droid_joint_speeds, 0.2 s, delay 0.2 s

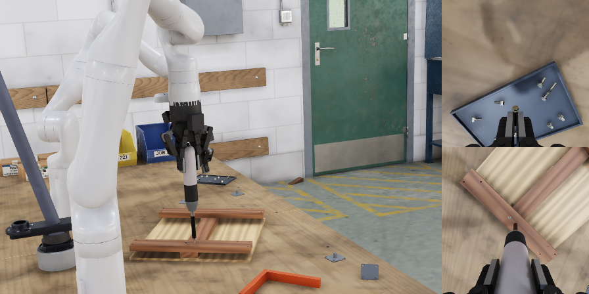R joints -6 15 -56 109 14 62 50, 316 -112 243, 0 1 -100, 97 26 0, 32. L joints -51 51 -45 96 48 43 150, 555 539 58, 16 1 -99, -29 96 -4, 2. Camera -75 -1509 584, 31 93 -21, 94 -33 -5

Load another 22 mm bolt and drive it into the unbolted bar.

[0.02, 0.02, 0.01, 0.04, 0.02, -0.05, -0.02, 0.74, -0.11, -0.08, -0.09, 0.17, -0.57, 0.03, -0.57, 1.00]
